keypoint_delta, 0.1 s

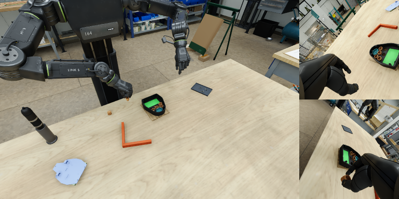R -124 528 569, 1 100 0, 100 -1 2, 5, tips 12 27 104, 13 51 105, 5 37 55, -8 35 49, -18 34 45. L 148 434 668, 0 100 1, -16 -1 99, 18, tips 13 -18 104, 12 -61 105, 5 -37 62, -8 -34 56, -18 -33 50. Base. Camera 617, -1 70 72, 100 1 0

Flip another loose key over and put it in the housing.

R501500501505500499495500499t500506499i501495499m500500500r500500500l500500500 L501500501501501495499501503t500500500i500500500m500500500r500500500l500500500 B500526500
